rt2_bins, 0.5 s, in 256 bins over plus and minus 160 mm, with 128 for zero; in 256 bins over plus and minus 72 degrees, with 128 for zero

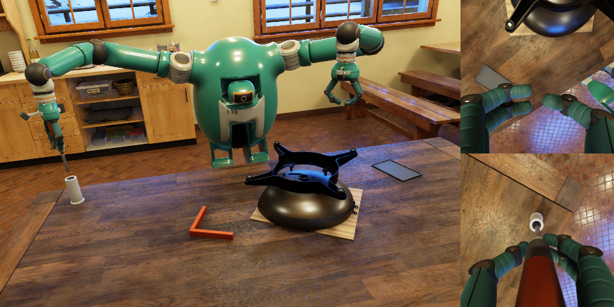R 361 -675 230, 0 -2 -100, -87 -49 1, 18, tips 0 -18 146, 12 16 146, -12 18 146. L 438 300 268, -1 0 -100, -64 -77 0, 13, tips 0 15 129, 12 -15 131, -12 -14 130. Base. Camera 1477 -237 614, -91 11 -41, 16 98 -8

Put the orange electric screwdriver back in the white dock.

0 128 130 109 128 128 128 249 128 128 128 128 128 128 128 128 128 128 128 128 128 128 128 229 128 128 128 128 128 128 128 128 128 128 128 128
